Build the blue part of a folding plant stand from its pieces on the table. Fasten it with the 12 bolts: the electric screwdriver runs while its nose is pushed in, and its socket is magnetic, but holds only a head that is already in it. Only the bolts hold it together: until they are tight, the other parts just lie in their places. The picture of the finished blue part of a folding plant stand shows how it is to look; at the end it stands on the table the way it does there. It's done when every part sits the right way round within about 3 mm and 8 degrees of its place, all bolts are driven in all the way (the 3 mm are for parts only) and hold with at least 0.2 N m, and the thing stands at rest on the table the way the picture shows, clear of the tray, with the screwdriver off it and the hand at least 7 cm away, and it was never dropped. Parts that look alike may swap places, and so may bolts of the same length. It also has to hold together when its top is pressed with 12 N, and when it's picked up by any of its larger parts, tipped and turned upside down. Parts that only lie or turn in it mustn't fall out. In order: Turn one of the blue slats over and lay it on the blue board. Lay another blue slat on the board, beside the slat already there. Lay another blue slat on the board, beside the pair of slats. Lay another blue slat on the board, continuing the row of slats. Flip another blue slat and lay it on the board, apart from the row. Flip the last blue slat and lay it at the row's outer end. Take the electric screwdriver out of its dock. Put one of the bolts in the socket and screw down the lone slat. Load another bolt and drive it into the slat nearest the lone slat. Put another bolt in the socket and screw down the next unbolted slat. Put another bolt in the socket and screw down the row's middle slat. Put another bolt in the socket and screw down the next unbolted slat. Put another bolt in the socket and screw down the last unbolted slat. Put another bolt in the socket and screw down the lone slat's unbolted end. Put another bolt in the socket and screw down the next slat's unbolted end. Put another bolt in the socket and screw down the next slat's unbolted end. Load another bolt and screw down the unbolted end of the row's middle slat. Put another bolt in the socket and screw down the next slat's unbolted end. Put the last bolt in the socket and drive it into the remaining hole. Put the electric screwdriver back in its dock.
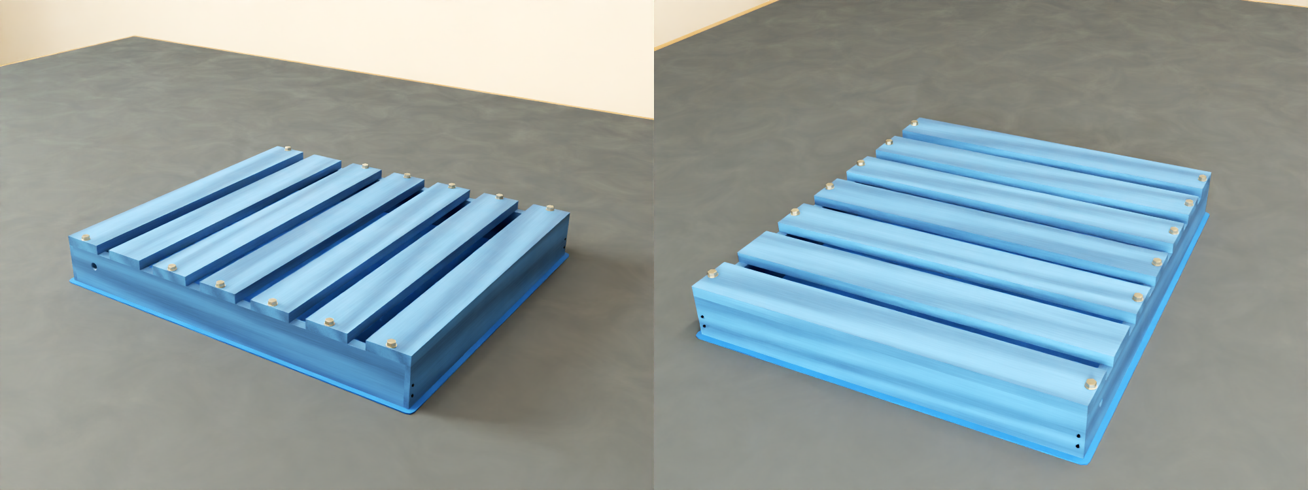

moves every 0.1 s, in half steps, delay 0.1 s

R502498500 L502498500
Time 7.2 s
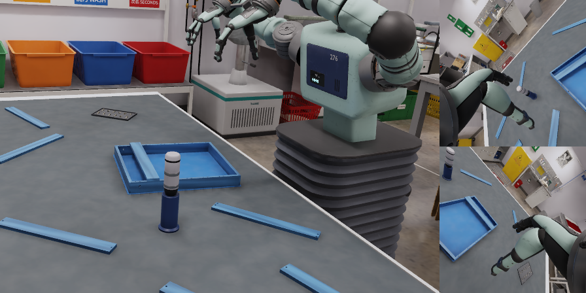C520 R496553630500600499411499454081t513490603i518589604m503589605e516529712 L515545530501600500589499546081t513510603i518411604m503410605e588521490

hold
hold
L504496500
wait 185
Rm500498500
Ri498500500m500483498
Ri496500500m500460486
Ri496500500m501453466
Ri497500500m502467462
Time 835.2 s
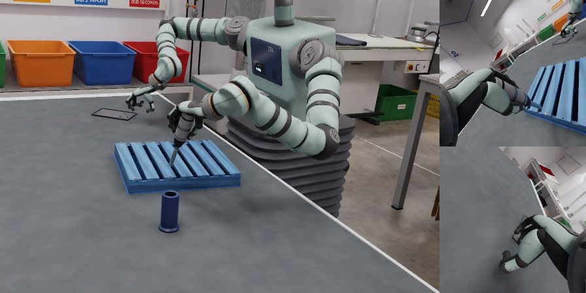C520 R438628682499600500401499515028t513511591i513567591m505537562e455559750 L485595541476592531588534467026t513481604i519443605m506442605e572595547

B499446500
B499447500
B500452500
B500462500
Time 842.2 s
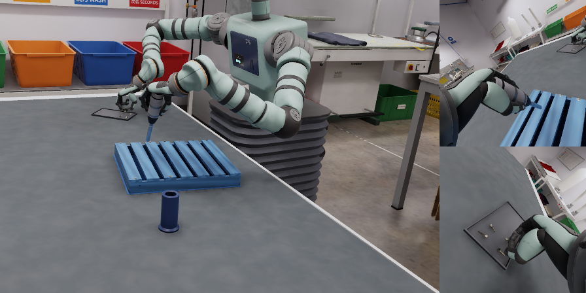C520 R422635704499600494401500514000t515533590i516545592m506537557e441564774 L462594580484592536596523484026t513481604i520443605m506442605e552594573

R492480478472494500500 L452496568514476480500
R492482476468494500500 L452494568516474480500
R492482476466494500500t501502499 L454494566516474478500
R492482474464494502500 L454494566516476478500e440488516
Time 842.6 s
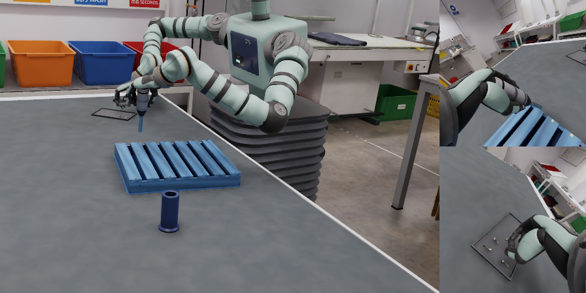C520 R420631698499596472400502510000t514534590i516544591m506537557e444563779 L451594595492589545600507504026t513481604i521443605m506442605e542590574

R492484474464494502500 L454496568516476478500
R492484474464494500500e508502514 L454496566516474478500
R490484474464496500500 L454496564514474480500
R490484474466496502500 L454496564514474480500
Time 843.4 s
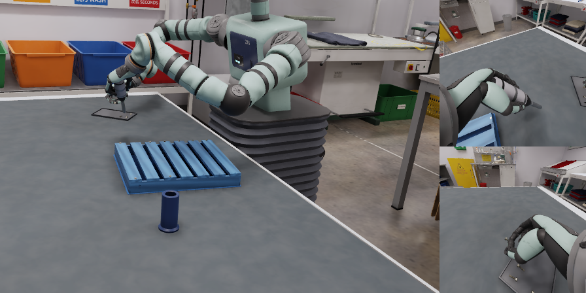C520 R415625684503569428400504499000t515534590i516544591m506537557e448569785 L429594625500577564587469538026t513481604i521443605m506442605e515582586

R494488480474496502500 L456496566514476480500
R498490486480498502500e516544502 L458496566514476480500i497514496
R500494490488498500500 L460498564514476480500
R500496494494500500500 L468502556512480484500
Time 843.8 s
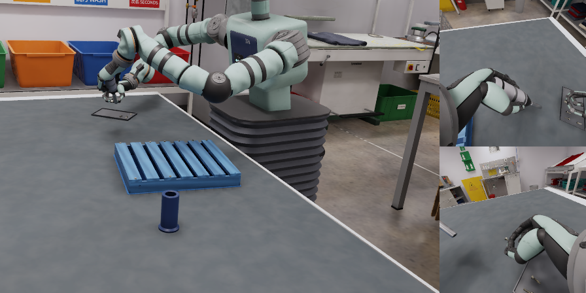C520 R414623680505556417400503496000t515534590i516544591m506537557e451576786 L418594640499569573572450548026t512481604i520443606m506442605e503577598

L478508548508486490500
L488512540506490494500
L496512530
L500508520
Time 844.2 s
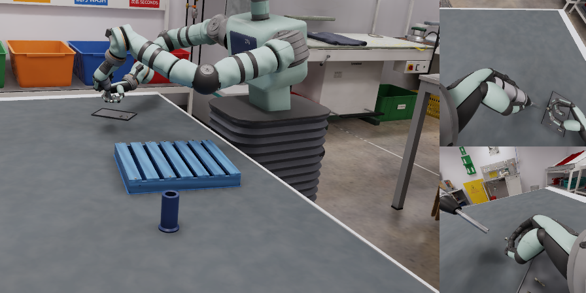C520 R413623680505554416400503496000t515534590i516544591m506537557e452577786 L413597650497564576563442551026t512481604i520443606m505442605e499576605

L502506510
L504502504
hold
Lt504475492
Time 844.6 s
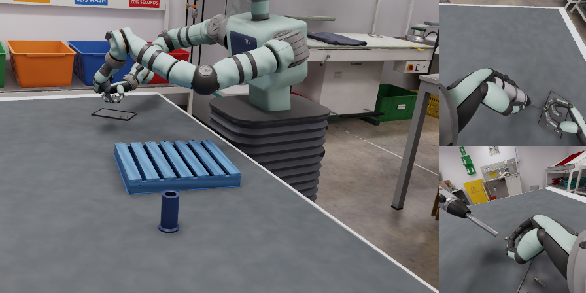C520 R413623680505554416400503496000t515534590i516544591m506537557e452577786 L413599652497564576563442551026t512481604i520443606m505442605e498577606

hold
hold
Rt500501500
hold
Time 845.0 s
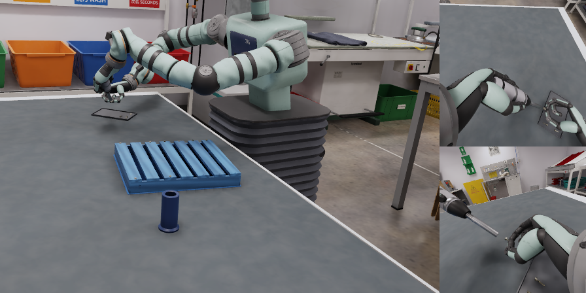C520 R413623680505554416400503496000t515534590i516544591m506537557e452577786 L413599652497564576563442551026t513481604i520443606m505442605e498577606

hold
hold
Rt500502499i501498499
Lt502475492
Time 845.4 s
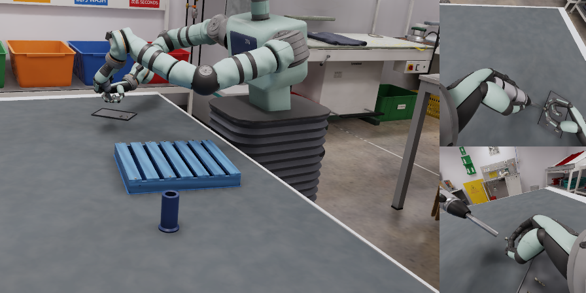C520 R413623680505554416400503496000t515534590i516544591m506537557e452577786 L413599652497564576563442551026t513481604i520443606m505442605e498577606

hold
Ri500498499
hold
L504494500500498496500
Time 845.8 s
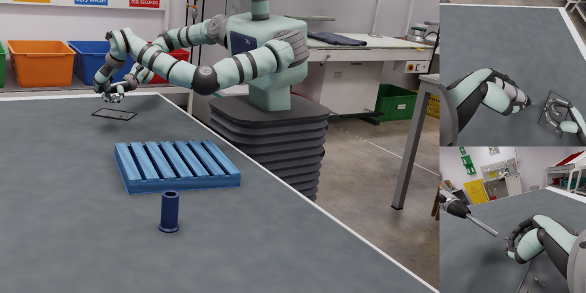C520 R413623680505554416400503496000t515534590i516544591m505537557e452577786 L413599652497564576563442551026t513481604i520443606m505442605e498577606

R504494498e504512498 L504494498500494492500
R504494496 L502494498500488488500
L502494498500484482500
R502496498e502510498 L504494498500484482500
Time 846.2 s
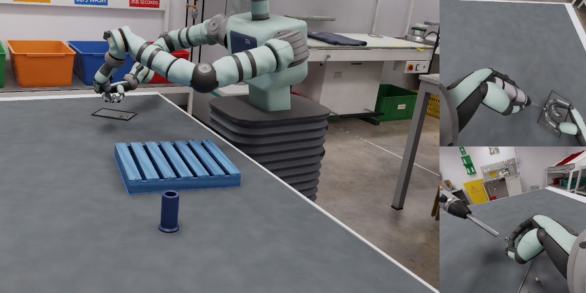C520 R414622679505554416400503496000t515534590i516544591m505537557e452579786 L412599652497565576553436556026t513481604i520443606m505442605e497573608

L504494498500488486500
L502494498500492492500
hold
hold
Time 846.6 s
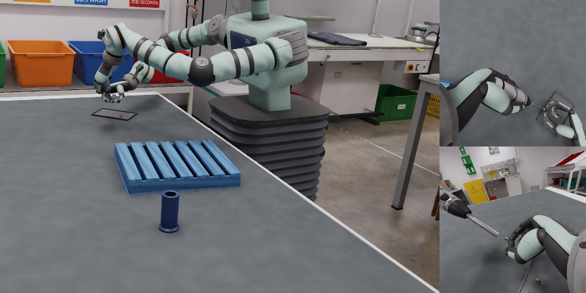C520 R413622679505554416400503496000t515534590i516544591m505537557e453580786 L412599652497565576544433559026t513481604i520443606m505442605e495571609

hold
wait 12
R502494496502498500500
R502492490504498498500
R502492486504498498500
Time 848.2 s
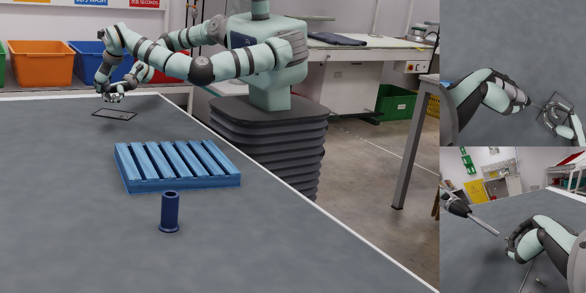C520 R413622678506555417400503495000t515534590i516544591m505537557e451579785 L412599652497565576545433559026t513481604i520443606m505442605e495571609

R502492486504498498500
R502490490504498498500
R504490494
hold
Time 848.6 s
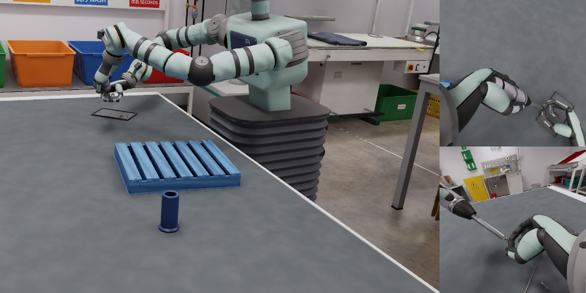C520 R413621676508557418400505494000t515534590i516544591m505537557e449577783 L412599652497565576545433559026t513481604i520443606m505442605e495571609

hold
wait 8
R502494496
R502494492
R502494494
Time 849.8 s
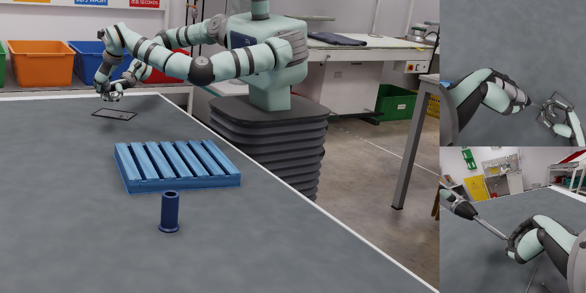C520 R413620675508557418400505494000t515534590i516544591m505537557e449577782 L412599652497565576545433559026t513481604i520443606m505442605e495571609

hold
R504496504
R504500506 L506496500
R504504508
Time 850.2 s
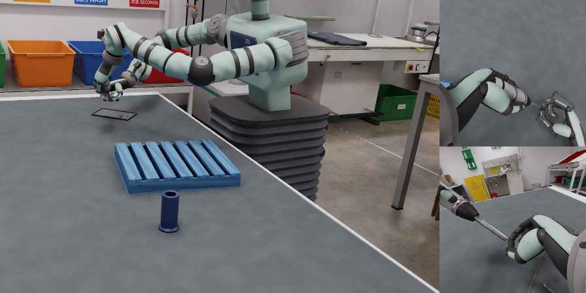C520 R413620675508557418400505494000t515534590i516544591m505537557e449577782 L412599652497565576545433559026t513481604i520443606m505442605e495571609

R504506510
R502504510
R502502508
R502500508t500502499 Lt502475492
